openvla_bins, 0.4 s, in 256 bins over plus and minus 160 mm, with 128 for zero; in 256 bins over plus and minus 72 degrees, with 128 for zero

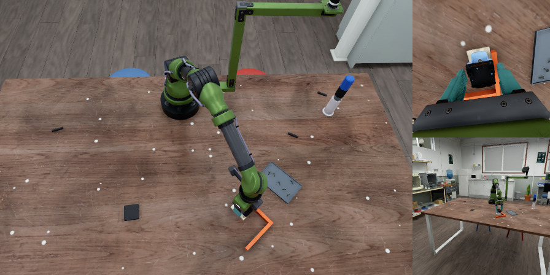R 133 232 975, 0 49 87, 72 -60 34, 62. Camera 1013, 2 -51 -86

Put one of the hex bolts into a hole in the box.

130 120 116 128 128 128 169
